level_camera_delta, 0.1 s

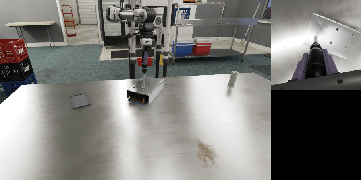R 50 278 853, -3 100 -7, -8 7 99, 31. Base. Camera 520, 0 47 88, 100 1 0

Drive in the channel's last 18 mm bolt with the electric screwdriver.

R499505500500500500470 B500500500
